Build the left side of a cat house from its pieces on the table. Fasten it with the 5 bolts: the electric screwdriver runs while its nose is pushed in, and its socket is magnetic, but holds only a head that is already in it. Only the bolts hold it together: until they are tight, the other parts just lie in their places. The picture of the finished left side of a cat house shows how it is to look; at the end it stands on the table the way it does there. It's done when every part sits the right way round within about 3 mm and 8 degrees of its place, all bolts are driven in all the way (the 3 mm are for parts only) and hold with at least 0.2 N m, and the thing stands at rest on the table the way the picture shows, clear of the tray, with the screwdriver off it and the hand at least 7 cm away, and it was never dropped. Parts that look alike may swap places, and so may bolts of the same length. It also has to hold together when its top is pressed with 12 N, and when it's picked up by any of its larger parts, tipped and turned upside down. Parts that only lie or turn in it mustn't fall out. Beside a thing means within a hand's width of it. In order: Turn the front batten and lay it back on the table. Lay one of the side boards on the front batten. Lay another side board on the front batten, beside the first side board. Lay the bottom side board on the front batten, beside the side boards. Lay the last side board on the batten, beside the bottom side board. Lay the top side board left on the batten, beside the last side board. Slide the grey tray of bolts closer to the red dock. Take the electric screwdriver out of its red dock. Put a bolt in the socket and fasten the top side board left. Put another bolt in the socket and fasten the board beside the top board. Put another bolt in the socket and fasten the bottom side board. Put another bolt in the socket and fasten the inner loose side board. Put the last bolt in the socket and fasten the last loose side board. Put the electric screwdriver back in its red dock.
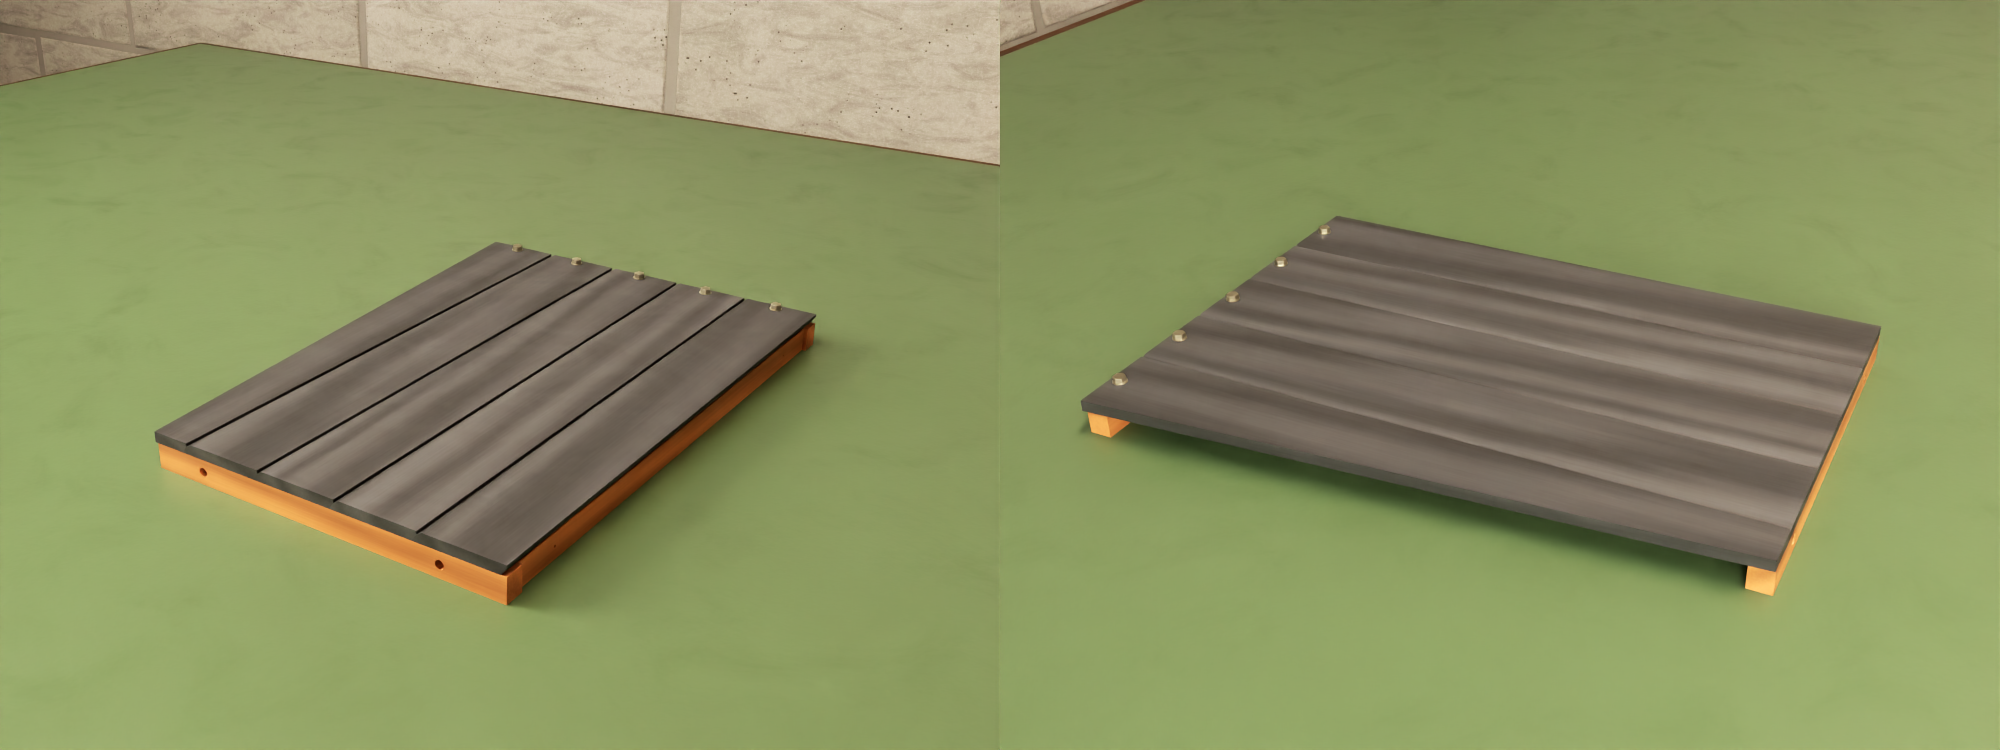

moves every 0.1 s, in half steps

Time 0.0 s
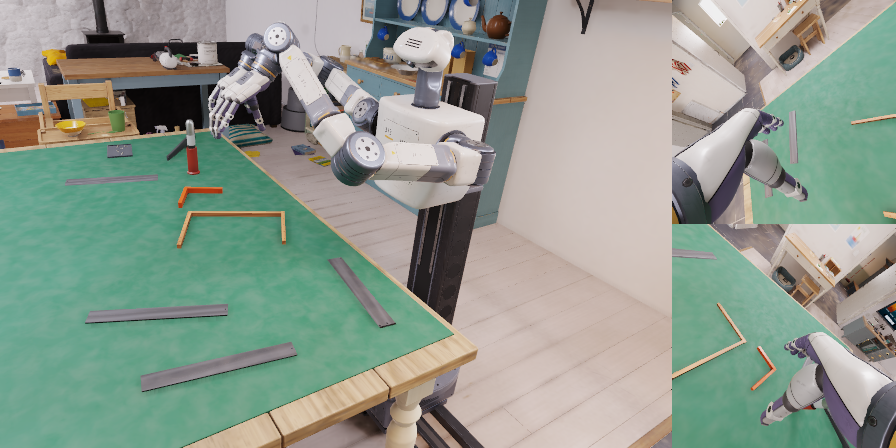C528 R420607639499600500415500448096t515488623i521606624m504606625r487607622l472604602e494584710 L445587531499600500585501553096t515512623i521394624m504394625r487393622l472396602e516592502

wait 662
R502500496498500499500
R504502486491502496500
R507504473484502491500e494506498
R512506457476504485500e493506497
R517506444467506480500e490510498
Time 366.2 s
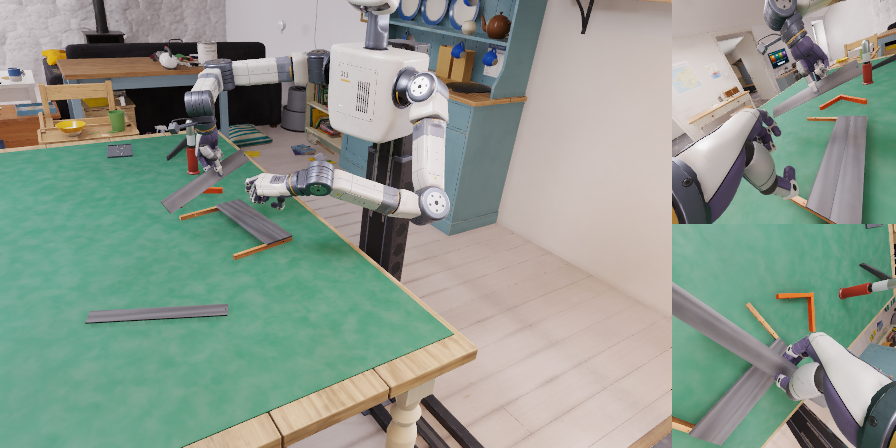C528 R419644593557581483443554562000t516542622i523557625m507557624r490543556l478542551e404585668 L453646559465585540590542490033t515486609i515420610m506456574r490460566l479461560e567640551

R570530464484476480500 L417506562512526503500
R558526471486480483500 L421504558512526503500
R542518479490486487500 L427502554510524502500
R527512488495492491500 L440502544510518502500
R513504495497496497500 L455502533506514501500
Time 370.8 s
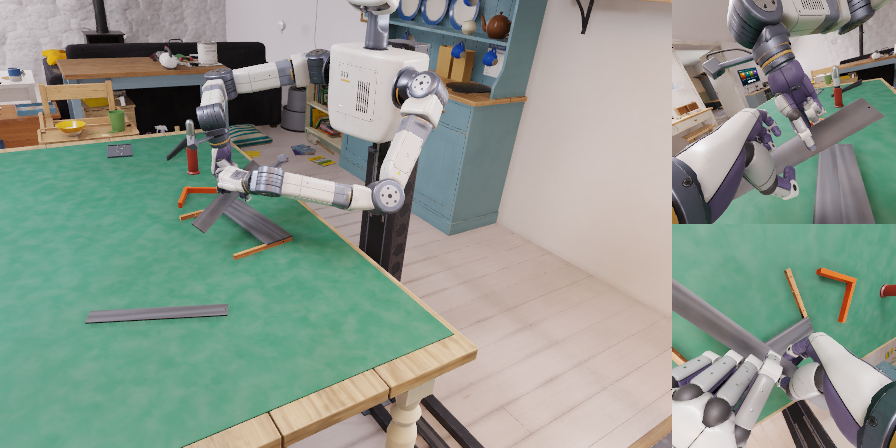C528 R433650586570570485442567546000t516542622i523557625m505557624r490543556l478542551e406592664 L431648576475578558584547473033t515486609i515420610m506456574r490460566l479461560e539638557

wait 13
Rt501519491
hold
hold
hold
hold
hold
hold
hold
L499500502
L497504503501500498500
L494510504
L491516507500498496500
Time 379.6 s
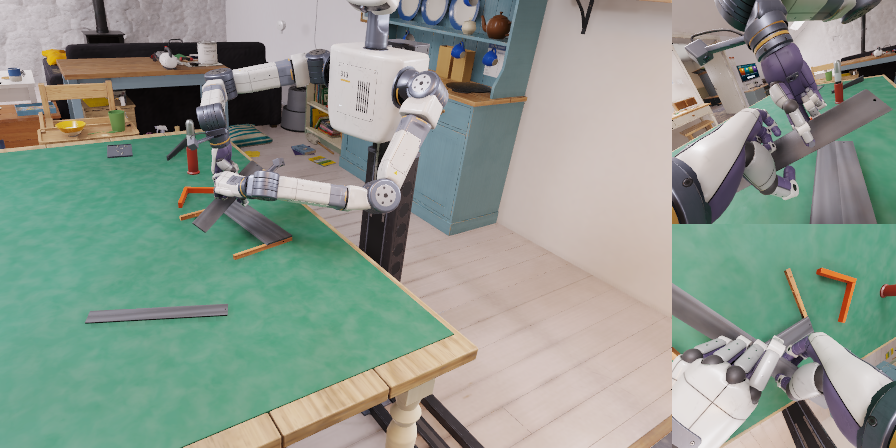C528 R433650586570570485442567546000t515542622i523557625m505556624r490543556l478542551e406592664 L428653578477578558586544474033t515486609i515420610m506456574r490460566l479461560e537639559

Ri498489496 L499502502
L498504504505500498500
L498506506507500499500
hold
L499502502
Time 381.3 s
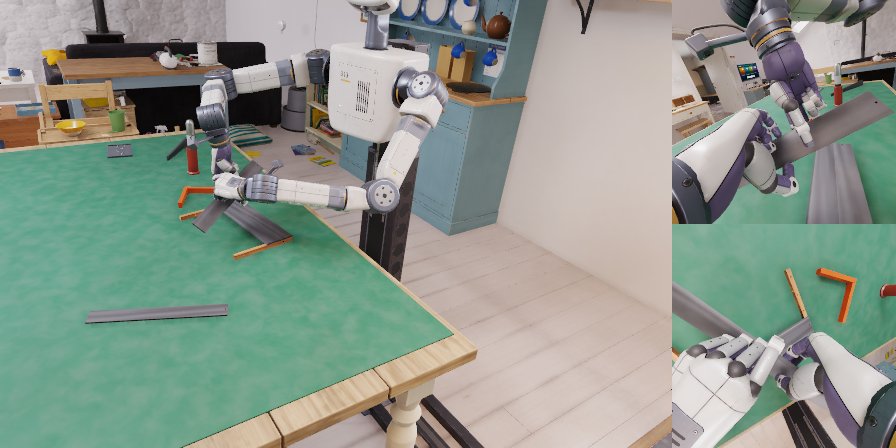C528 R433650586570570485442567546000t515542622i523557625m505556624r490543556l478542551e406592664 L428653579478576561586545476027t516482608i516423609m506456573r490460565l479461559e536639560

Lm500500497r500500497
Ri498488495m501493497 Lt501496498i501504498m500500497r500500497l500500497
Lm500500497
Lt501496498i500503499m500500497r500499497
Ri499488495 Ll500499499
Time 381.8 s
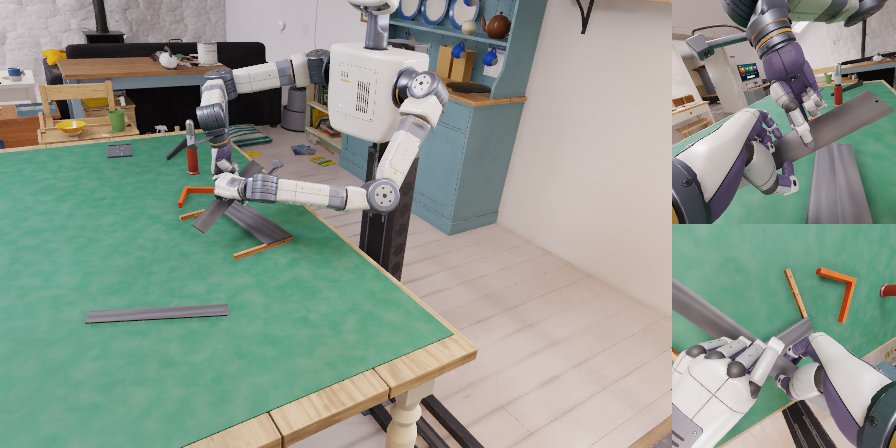C528 R433650586570570485442567546000t515542622i522557625m507557624r490543556l478542551e406592664 L428653579477576561586545476024t516481606i517426607m506456568r490460561l479461555e536639560

Lt501495499
Li501504499m500499499l500499499
Lt501494499i501505499m500499498r500499498l500499499
Lt501493499i501506499m500499497l500499498
Rt501518492 Lt501493498r500499498
Lm500500498r499499498l500499498
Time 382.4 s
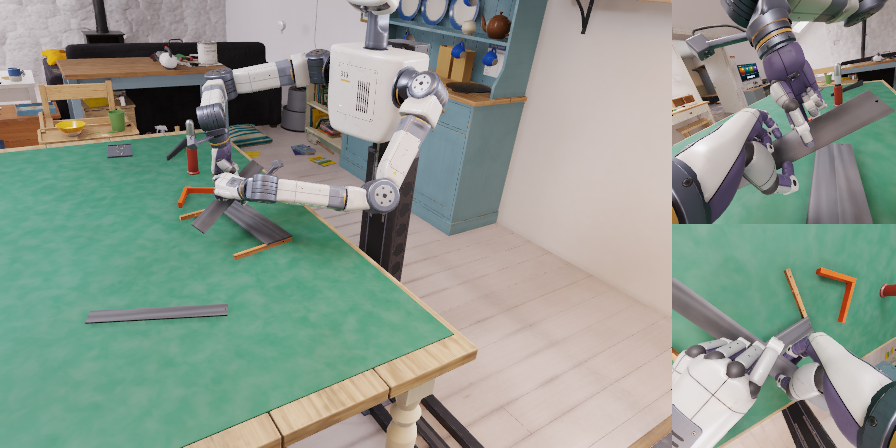C528 R433650586570570485442567546000t515542622i523557625m507557624r490543556l478542551e406592664 L428653579477576561586545476025t516480607i517426608m506455565r490458558l479459553e536639560

hold
Lm500500499
hold
Lm500500499
hold
hold
hold
hold
hold
Rt501518492
hold
hold
hold
hold
hold
Rt502518492
hold
hold
hold
Rm499492496
Lt502493498
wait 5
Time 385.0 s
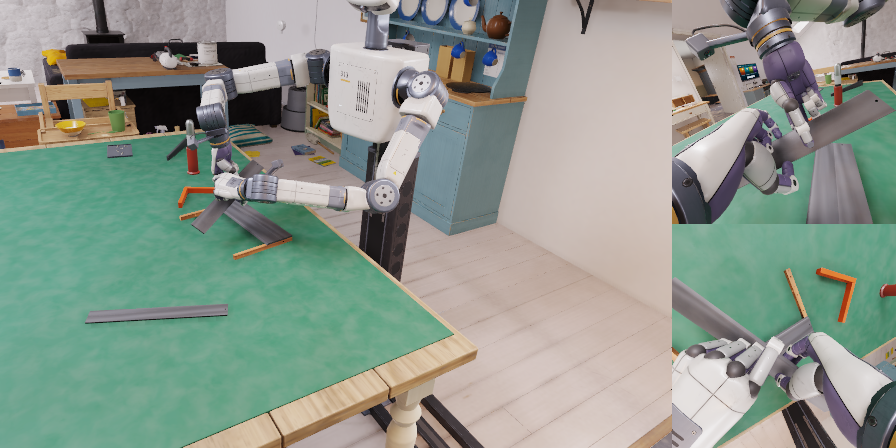C528 R433650586570570485442567546000t516542622i523558625m507557625r490543556l478542551e406592664 L428653579478576561586545476025t516480607i517426608m506455563r490457556l478458551e536639560

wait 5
Rt502517492
Rt501508497i499494498m499496499
Rt500499500i500501500m500501500
Rt500498500i500502500m500502500
Rt500496500i500504500m501504500
Rt500486501i500511500m500512500r500499502l500499502
Rt499481501i500515500m500514500r500499504l500499503
Rt499485501i500510500r500497505l501497504
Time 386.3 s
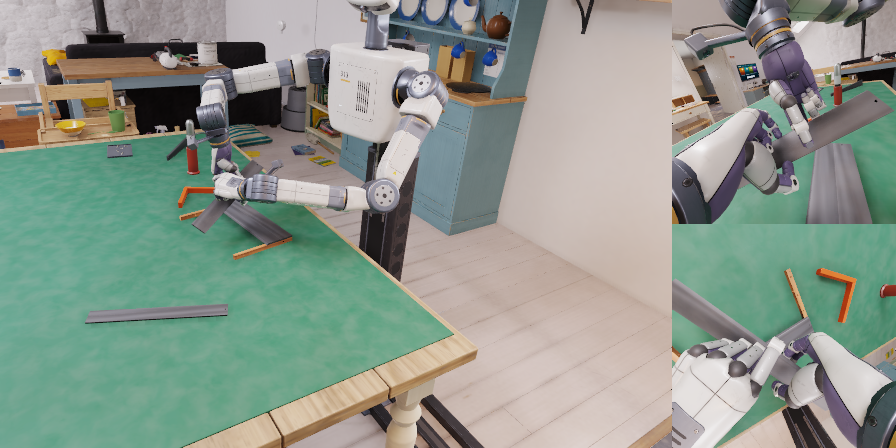C528 R433650586570570485442567546030t515526624i523571625m507570625r490542559l478541553e406592664 L428653579478576561586545476025t517480606i517426608m506455563r490457556l478458551e536639560

Rm499505501r500499506l501498505
Rt500497501r500500505l500500503
Rr500500505l500500503
Rr500500504
Rr500500504l500500502
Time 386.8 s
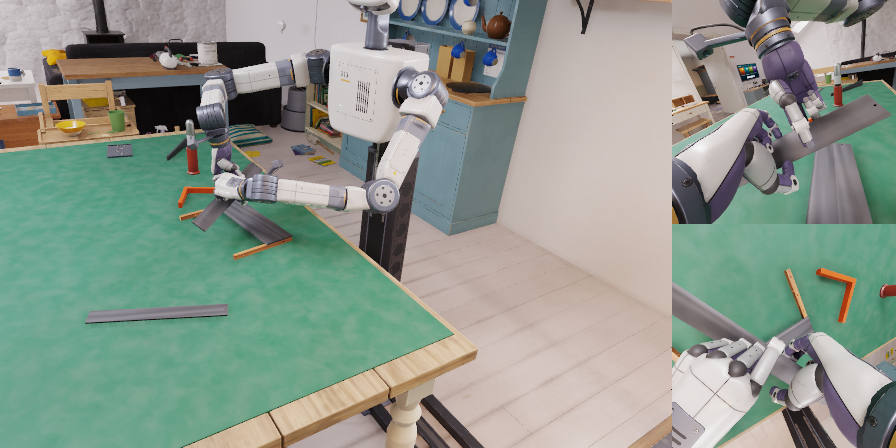C528 R433650586570570485442567546037t515521625i523573625m506573626r490540566l479539558e406592664 L428654579478576561586545476025t517480606i517426608m506455563r490457556l478458551e536639560

R497500501r500500503
R496496500
R488488503
R479478504e494480508
R469468506r500500498
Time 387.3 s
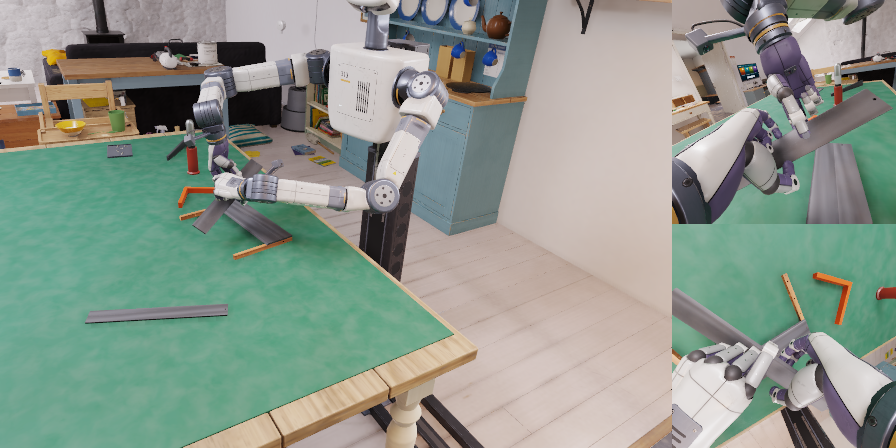C528 R430647587570570485442567546037t515521625i523573625m506573626r490540568l478539559e405590665 L428653579477576561586545476024t517480606i517426608m506455563r490457556l478458551e536639560

R464462508
R466466507
R473474506
R485484504
R493492501
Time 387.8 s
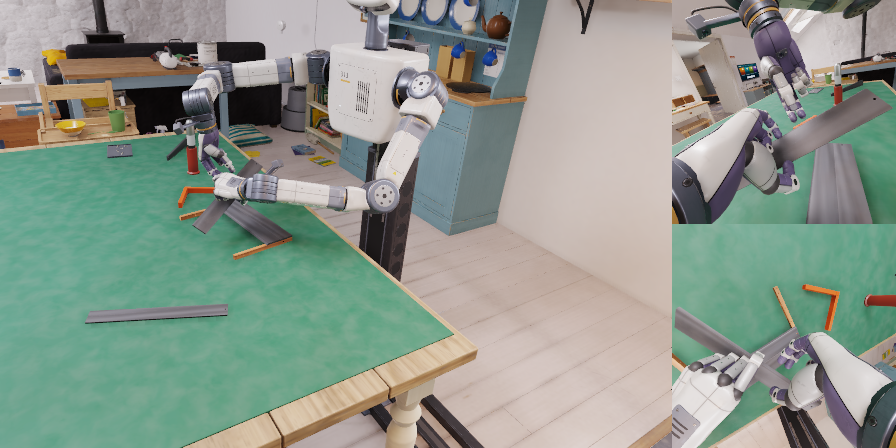C528 R423640588570570485442567546037t515521625i523573625m506573626r490540567l478539559e404586667 L428653579477576561586545476024t517480606i517426608m506455563r490457556l478458551e536639560

hold
hold
hold
hold
hold
hold
hold
hold
hold
hold
Lt500493498
hold
hold
hold
hold
hold
hold
hold
Li501506498
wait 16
Lt500493499
hold
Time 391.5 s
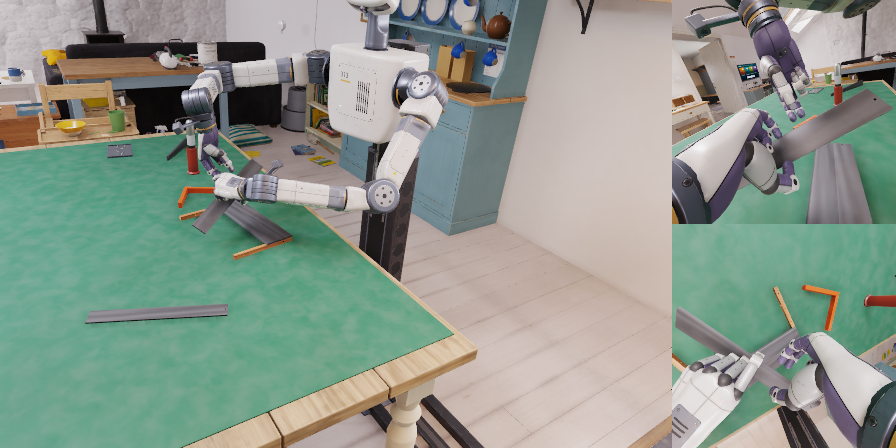C528 R423640588570570485442567546037t515521625i523573625m506573626r490540567l478539559e404586667 L428653579478576561586545476024t517480606i517426608m506455563r490457556l478458551e536639560

L500500500501500498500
R496498500497496501500 L500496500500496496500t500493498
R491496501494490504500 L498492499499490493500
R486494503491482505500 L500488500496484490500
R483492504489476506500 L500484500493478486500
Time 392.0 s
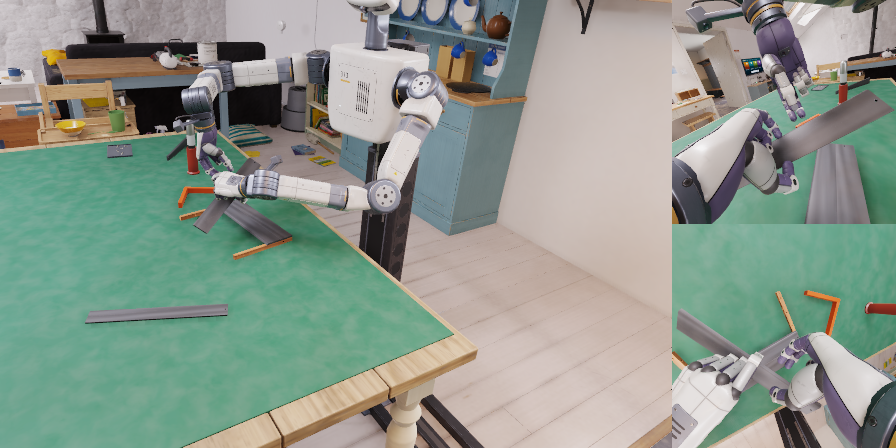C528 R422639588569571488438567540037t515521625i523573625m506573626r490540567l478539559e404586668 L428652579478578559590540481024t516480607i517426608m506455563r490457556l478458551e538639559

R477492503485470509500 L501480498493474482500
R474490504485466511500 L501480498492470479500
R474490504483466510500 L500488500492470479500
R474490504483466508500 L499496497492468479500
R473490506483466508500 L497506497492468479500
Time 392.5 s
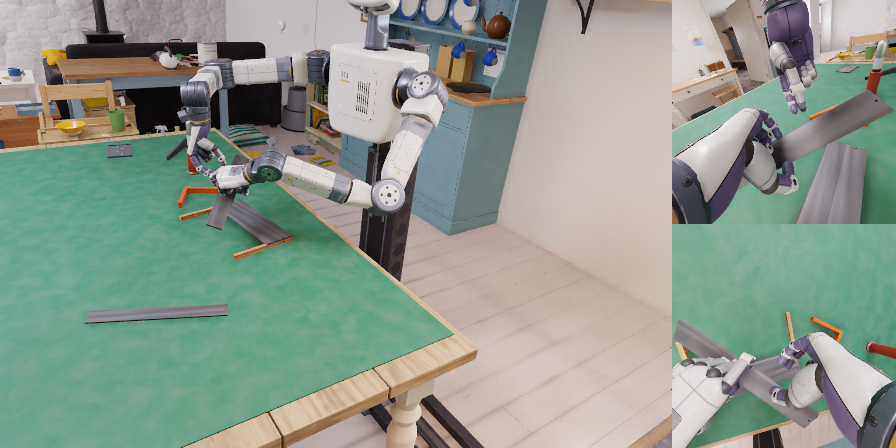C528 R416637589566575496426566515037t515521625i523573625m506573626r490540567l478539559e403584673 L428649579478585549597525500024t516480607i517426608m506455563r490457556l478458551e540638556

R472490505483466510500 L497512497490468478500
R474492504483466510500 L498518499491468476500
R474492504485466511500 L498522499491466476500
R476496505485466511500e498492525 L498528499492468479500
R474498504483466510500 L498534499492468479500
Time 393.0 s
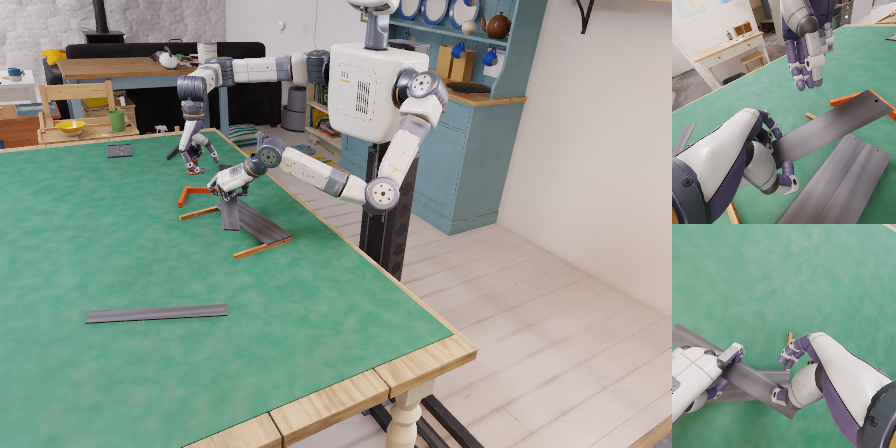C528 R409635591559581505421558479037t515521625i523573625m506573626r490540567l478539559e403583678 L427654577484592535595506529024t516480607i517426608m506455563r490457556l478458551e536638558

R476504505483466510500 L498544499491468476500
R474506504483466510500 L498552499491468476500
R475510507483468508500 L499558497492468479500
R475512507483468508500 L499560497491470481500
R476512505485468509500 L498556499492474483500
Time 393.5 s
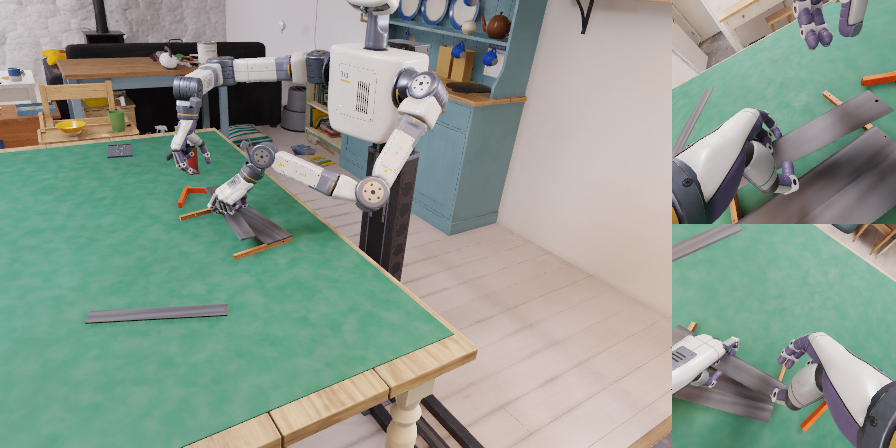C528 R403637592550586509428547449037t515521625i523573625m506573626r490540567l478539559e403585685 L427668576493597525584492554024t516480607i517426608m506455563r490457556l478458551e531640565

R476512505485466511500 L498548499494480484500
R476512505483466510500 L498534499496486490500
R476512505483466510500 L498520499496492494500
R475512507483468510500
R476510505483468508500
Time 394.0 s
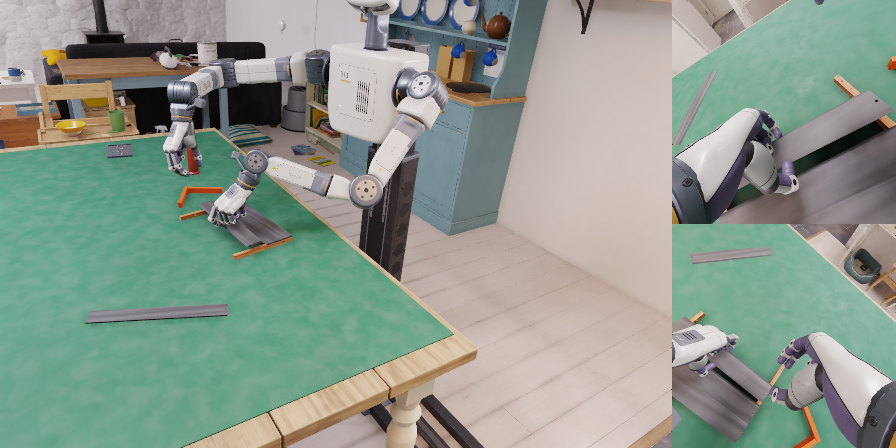C528 R396640594539591510443532424037t515521625i523573625m506573626r490540567l478539559e403587690 L426675576498598521576488564024t516480607i517426608m506455563r490457556l478458551e528640569

R475510507483468508500
R476512505483466510500e504504517
R475514507483466510500
R475516507483466510500
R475520507483466508500
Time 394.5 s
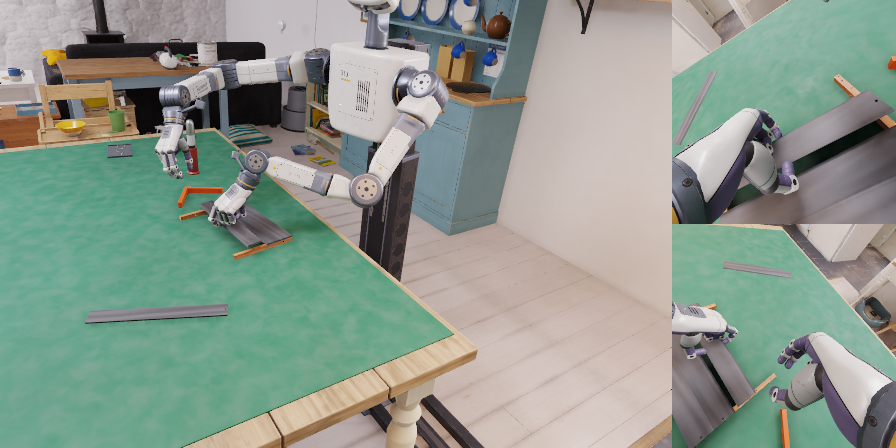C528 R390643595529595506467516407037t515521625i523573625m506573626r490540567l478539559e404589694 L427675576498598521576488564024t516480607i517426608m506455563r490457556l478458551e528640569

R475524507485466511500
R473530506485466511500
R475532507483466510500
R475534507483466508500
R475534509483466510500
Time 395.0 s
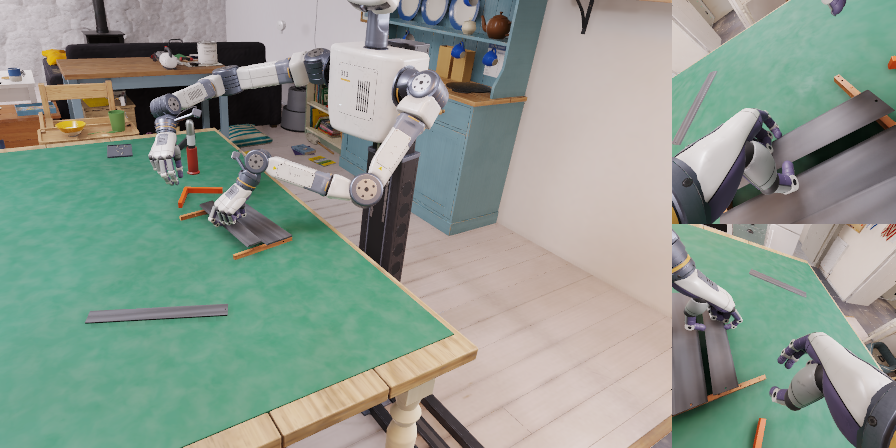C528 R383651597520598500495501400037t515521625i523573625m506573626r490540567l478539559e405595695 L427675576498598521576488564024t516480607i517426608m506455563r490457556l478458551e528640569

R475536509483466510500
R475536507483466510500
R475534507483464510500
R477532508485466509500
R478528506487472510500
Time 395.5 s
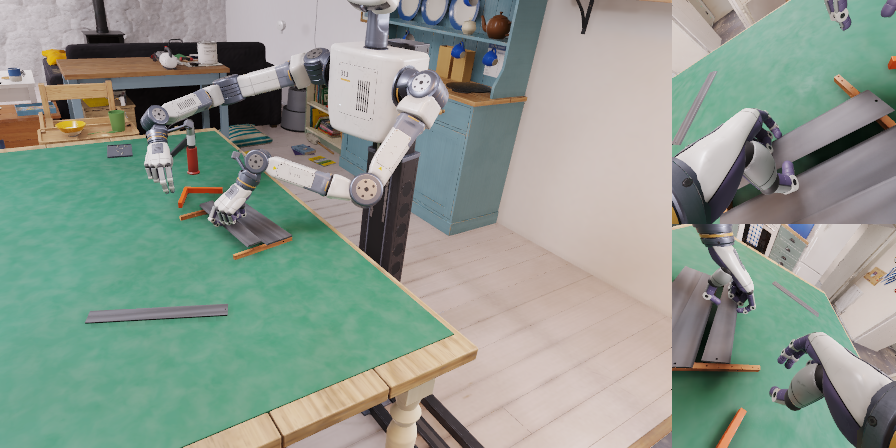C528 R377659598514599492522489403037t515521625i523573625m506573626r490540567l478539559e407602690 L427675576498598521576488564024t516480607i517426608m506455563r490457556l478458551e528640569

R483522504488478508500
R488516503491484505500
R492510503497490503500
R497504501499494502500
hold
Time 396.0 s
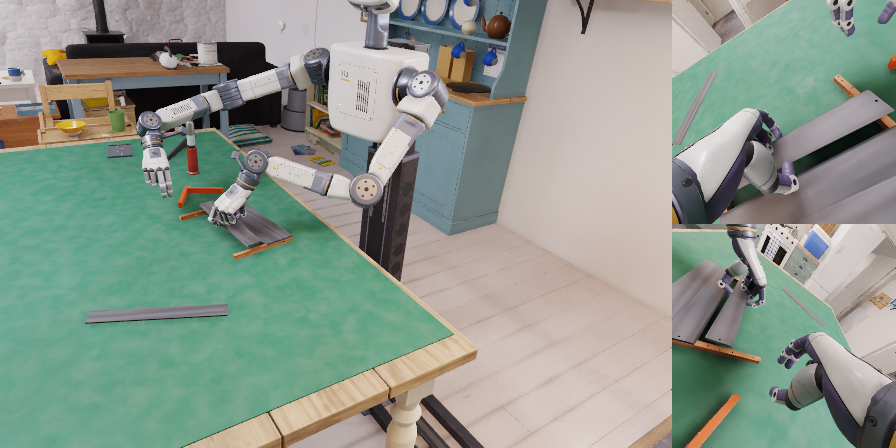C528 R374663599511598487538483409037t515521625i523573625m506573626r490540567l478539559e408605686 L427675576498598521576488564024t516480607i517426608m506455563r490457556l478458551e528640569

R500500500
hold
hold
hold
hold
hold
hold
hold
hold
hold
hold
Lt501493498
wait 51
Li500506499
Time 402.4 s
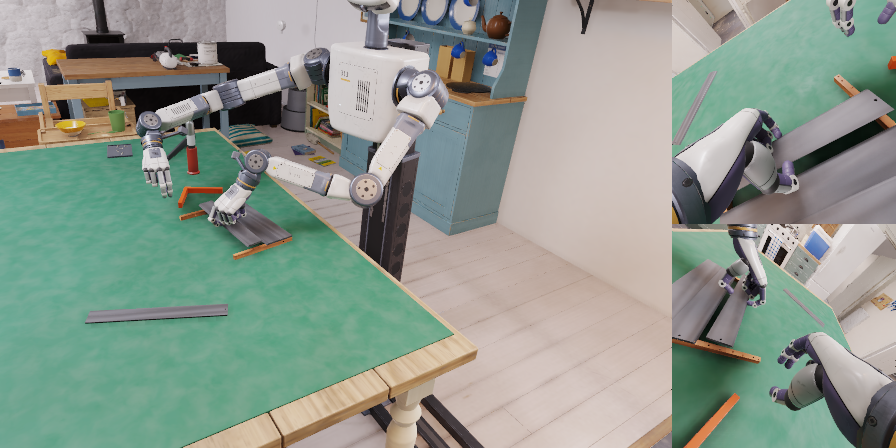C528 R374663599511599487538483409037t515521625i523573625m506573626r490540567l478539559e408605686 L427675576498598521576488564024t517480607i517426608m506455563r490457556l478458551e528640569

hold
Lt500493497
L502500501501498498500
L502502505502496496500i501506498e495498496
Re497494501 L504504510502496496500
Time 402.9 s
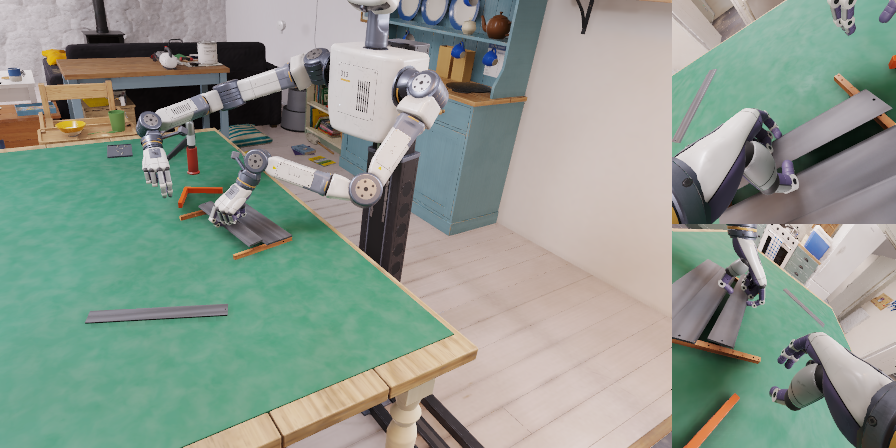C528 R374663599511599487538483409037t515521625i523573625m506573626r490540567l478539559e408605686 L427676576499598521575487565024t517479606i516426609m506455563r490457556l478458551e527639569

L508506512t500494498e500496489
L510508513
L511512509
L509512508
L505508504
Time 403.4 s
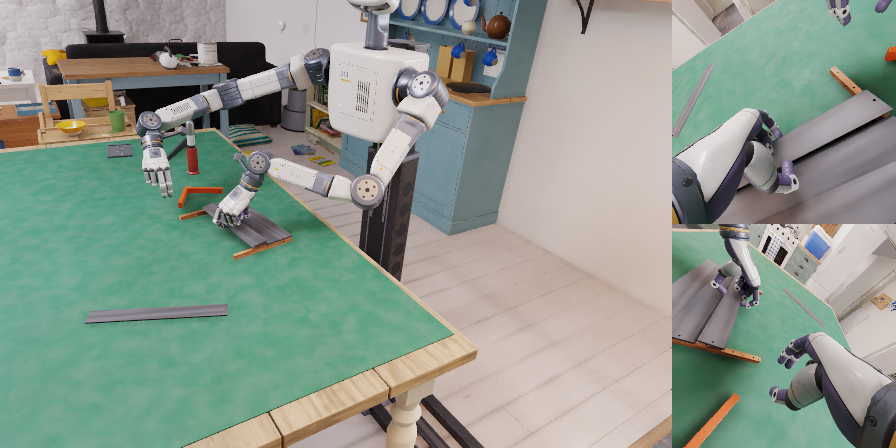C528 R374663599511599487538484409037t515521625i523573625m506573626r490540567l478539559e407604686 L429678579500598522574486565024t517479606i516426608m506455563r490457556l478458551e529640568

L503506503
L502506501
L500506500
L500504500
L500504500
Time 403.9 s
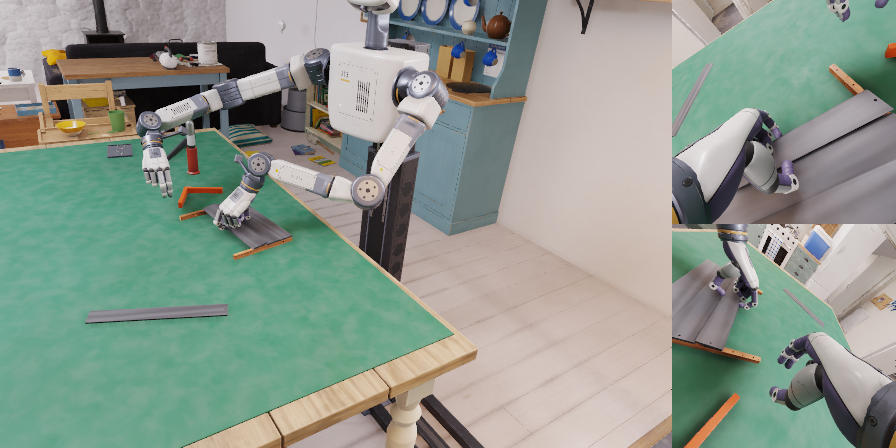C528 R374663599511599487538484409037t515521625i523573625m506573626r490540567l478539559e407604686 L429679579500598522575486565024t516479606i516426608m506455563r490457556l478458551e529641569

hold
L500502500
hold
L500504500
hold
hold
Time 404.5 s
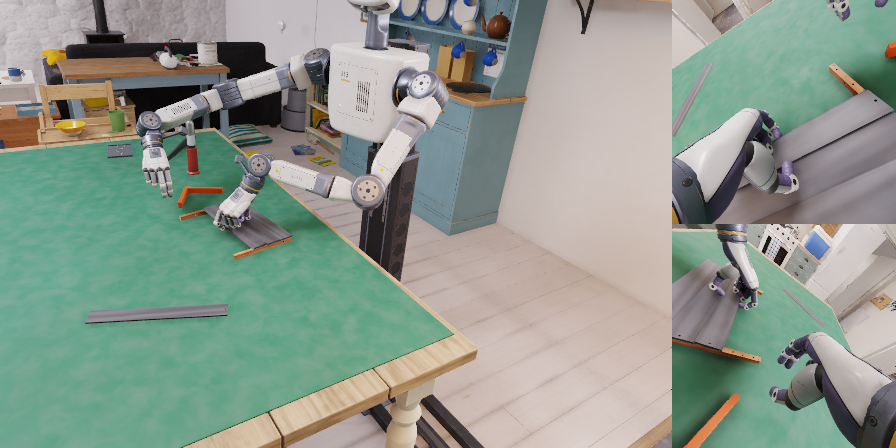C528 R374663599511599487538483409037t515521625i523573625m506573626r490540567l478539559e407604686 L429680579500598521575486565024t516480606i517426608m506455563r490457556l478458551e529641569

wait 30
Lt500497500i500502500
Lt500501500i500499500
Lt498503500i500497500
Lt500503500
Lt500502500m500500501
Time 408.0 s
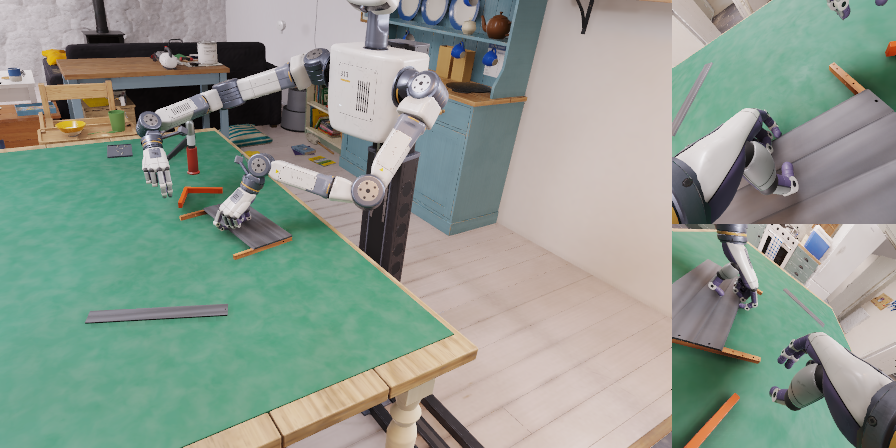C528 R374663599511599487538483409037t515521625i523573625m506573626r490540567l478539559e407604686 L429680579500598522574486565028t516482606i516423607m506455563r489457556l478458551e530641569

Lt500503501i499498500r500500501
Lt500504502i499497502m500501505r500502504l500502504
L500498500t499504502m500502507r500501505l500503505
Lt500504502m500501507r500501505l500503506
Lt499505503i499498503m500500506r501501505l500501505
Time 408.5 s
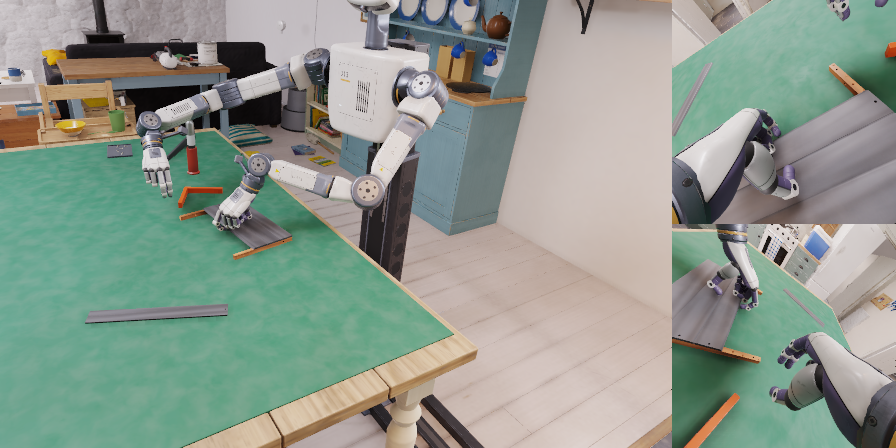C528 R374663599511599487538483409037t515521625i523573625m506573626r490540567l478540559e407604686 L429680579500598522574486565032t515486608i515420609m506457571r489459562l479461557e529641569

L500498500t499506505i500497504r501501504
L502494501t499506505m500500503r500501503e497494492
L501494503t499505504
Lt498503503m500500501r500500501
L500500500
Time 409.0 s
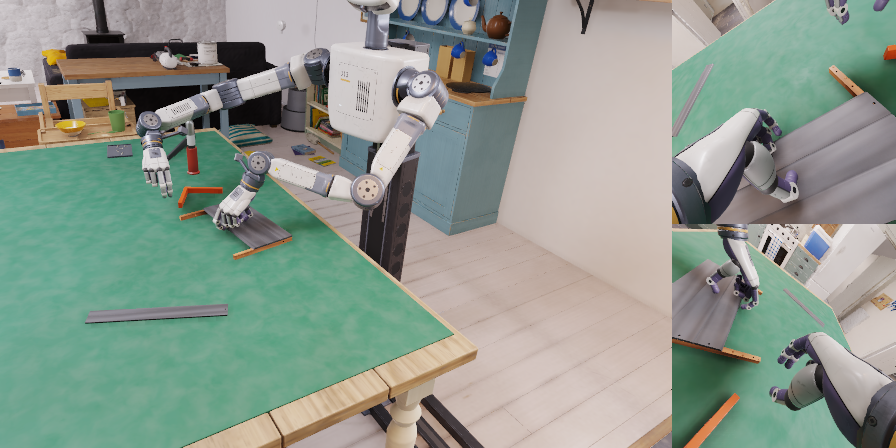C528 R374663599511599487538484409037t515521625i523573625m506573626r490540567l478540559e407604686 L429678580500598522574486565040t514492614i515417613m506457574r490460566l478461559e529640568

Lt500500501
hold
Lt501499499
Lt501498499
hold
Lt501498499
hold
Lt500498499
L500500500t500499499
Lt500499499
hold
hold
Lt500501500
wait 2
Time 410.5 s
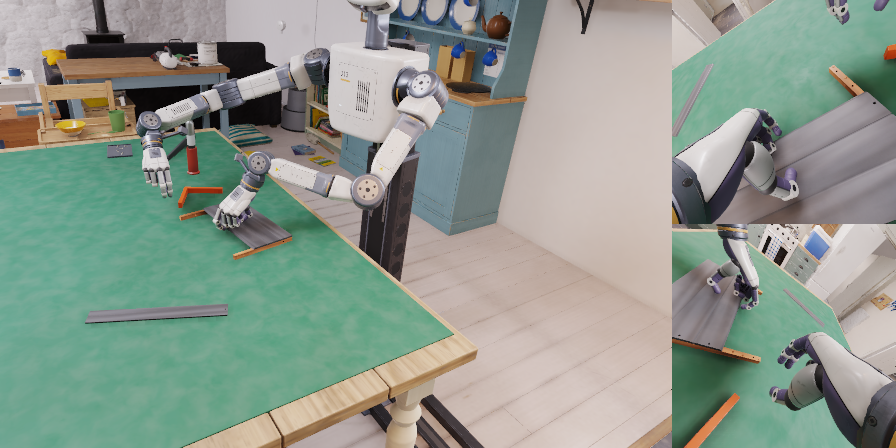C528 R374663599511599487538483409037t515521625i523573625m506573626r490540567l478540559e407604686 L429678580500598522574486565037t515489612i515417613m506457574r490460566l478461559e529640568

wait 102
R502500501t500497500i500503500m500503500 L500498500
R509500504 L500492500
R521500507 L500484500
R538500514 L503470499
R555502519 L509458495
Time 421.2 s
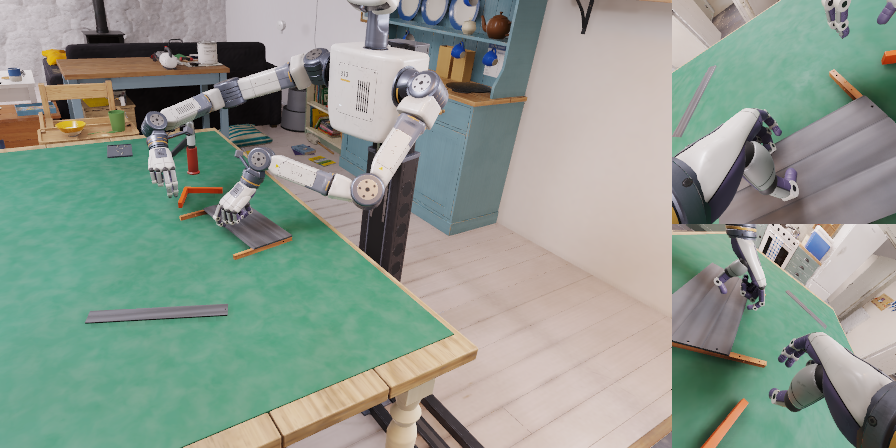C528 R378663601511599487538484409043t515518625i523576625m506576626r490540567l478540559e408604690 L430675579500598522574486565037t515489612i515417613m506457574r490460566l478461559e529639567

R571500526 L520450483
R583500529 L533448468
R590500530e510482569 L548450453
R588500529 L559454443501500498500
R578500527 L569458434
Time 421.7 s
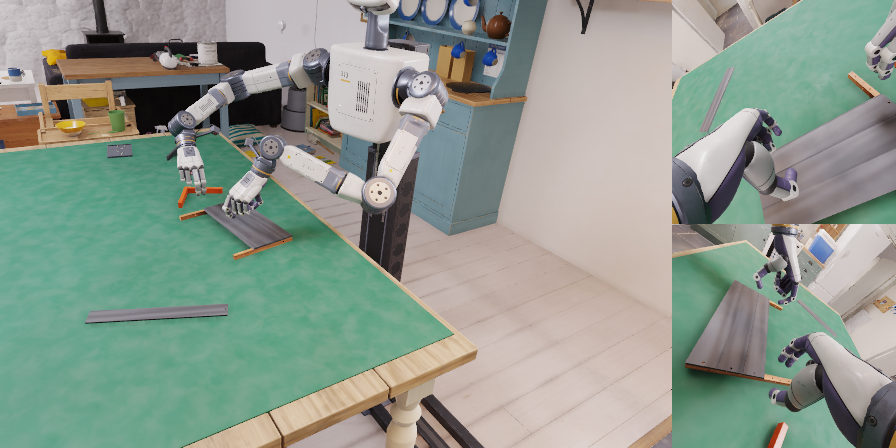C528 R400663608510599487538484409043t515518625i523576625m506576626r490540567l478540559e410601707 L441662569500598522574486565037t515489612i515417613m506457574r490460566l478461559e535638559

R562500522 L569460434
R543500516 L563464440e556488456
R528500510 L552470450
L537478464
L523486477
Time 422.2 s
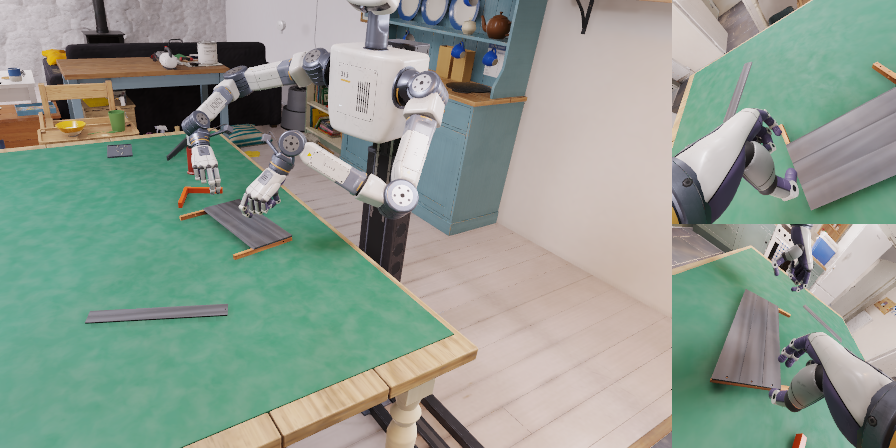C528 R408663611511599487538483409043t515518625i523576625m506576626r490540567l478540559e412599714 L454655557500598522574485565037t515489612i515417613m506457574r490460566l478461559e548636550

L512492488
R500500500
hold
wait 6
B500501501
B501505504
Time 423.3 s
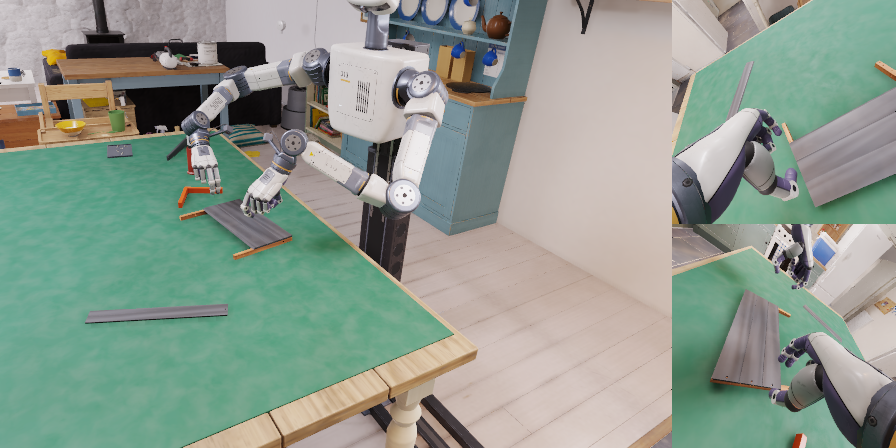C528 R408663611511598487538483409043t515518625i523576625m506576626r490540567l478540559e412599714 L455654556500598522574485565037t515489612i515417613m506457574r490460566l478461559e549636549

B503511511
B506519518
B508527525
B510534531
B513540537
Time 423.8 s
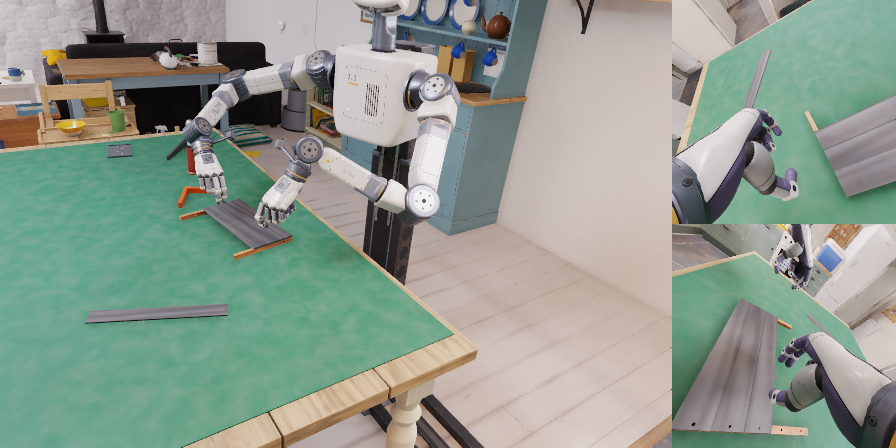C528 R418663592512598487545483412043t515518625i523576625m506576626r490540567l478540559e414599694 L469654540499598522569485571037t515489612i515417613m506457574r490460566l478461559e563636540

B516546543
B519551548
B523555552
B528559555
B531560557
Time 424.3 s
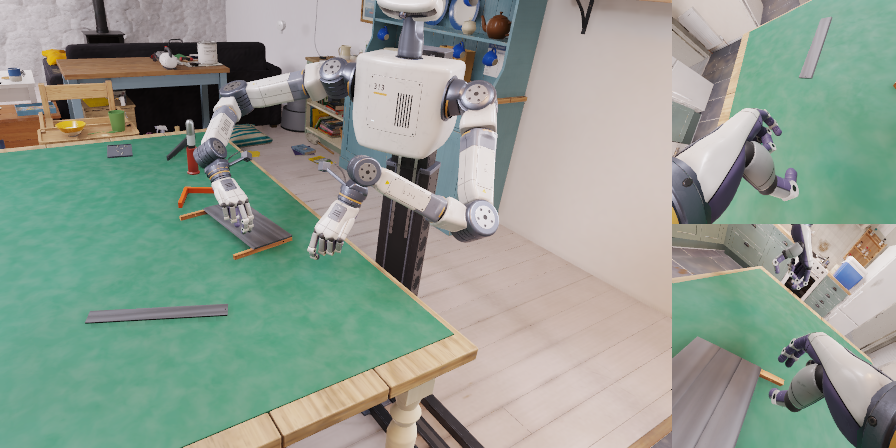C528 R442663550514598489558483420043t515518625i523576625m506576626r490540567l478540559e423599644 L501653507495598521557485581037t515489612i515417613m506457574r490460566l478461559e598636519

B534561559
B538560561
B541559562
B543556560
B545553559
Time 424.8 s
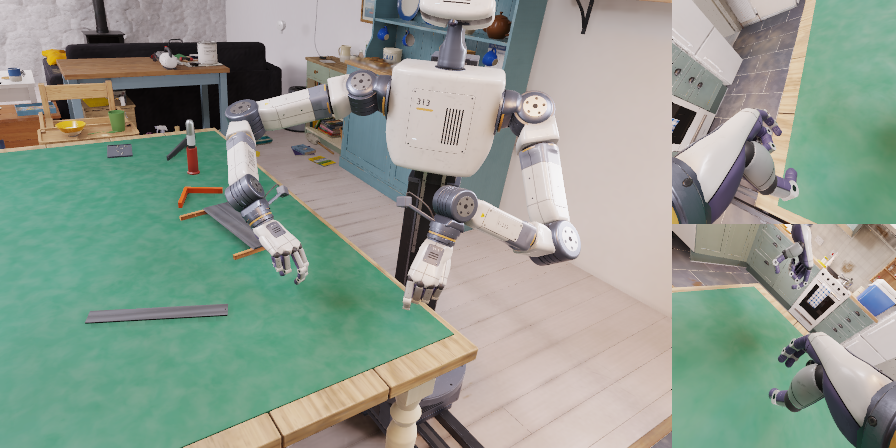C528 R486663487516599493576484437043t515518625i523576625m506576626r490540567l478540559e442599580 L553654460490598520536485592037t515489612i515417613m506457574r490460566l478461559e640636498

B545549556
B544544554
B543540551
B540534546
B537529541
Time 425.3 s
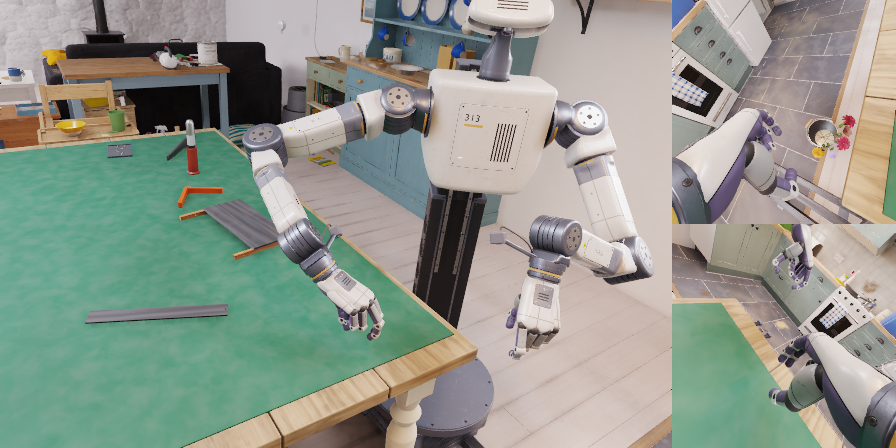C528 R521663446517599496586484451043t515518625i523576625m506576626r490540567l478540559e463599525 L593654431487598518519485597037t515489612i515417613m506457574r490460566l478461559e673636483

B532523535
B526518529
B520514523
B514509516
B508505508
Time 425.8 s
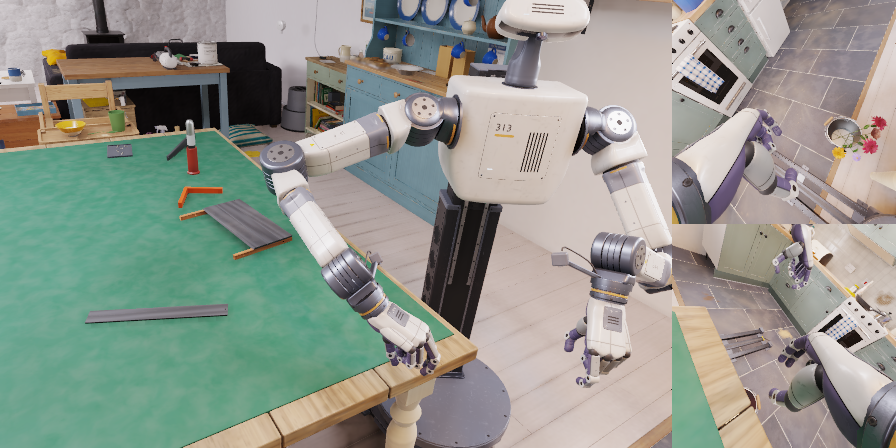C528 R546663422517599498591484462043t515518625i523576625m506576626r490540567l478540559e476599498 L618654416485597516507485599037t515489612i515417613m506457574r490460566l478461559e689636477

hold
hold
hold
hold
hold
